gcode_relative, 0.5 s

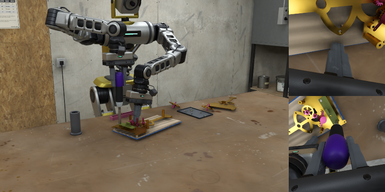R 502 -247 200, 4 -1 -100, 0 -100 1, 34. L 456 -149 19, 7 -21 -98, -1 -98 21, 0. Base. Camera 1568 -701 450, -85 46 -25, 47 88 -1

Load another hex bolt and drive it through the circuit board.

T1 G91 G1 X3.9 Y1.6 Z-2.2 A0.1 B1.9 C0.0 S0.0
